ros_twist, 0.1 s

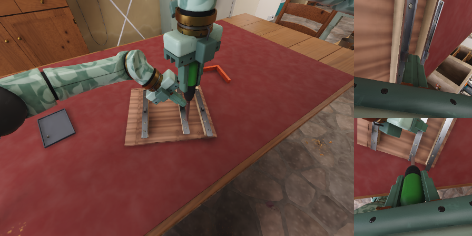R 515 -82 975, 1 0 -100, 50 -87 0, 30. L 605 -82 822, -6 -69 -72, -6 -72 69, 0. Base. Head -8 50. Camera 218 -10 1206, 63 -9 -77, -13 -99 0

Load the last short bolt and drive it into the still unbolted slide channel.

right_twist: {linear: {x: -0.004, y: -0.001, z: 0.065}, angular: {x: 0.00, y: 0.00, z: 0.00}}
right_gripper: {position: 0.020}
left_twist: {linear: {x: 0.001, y: 0.010, z: 0.105}, angular: {x: -0.01, y: -0.04, z: -0.04}}
left_gripper: {position: 0.000}
cmd_vel: {linear: {x: 0.000, y: 0.000}, angular: {z: 0.00}}
head: {pan: 0.00, tilt: 0.00}
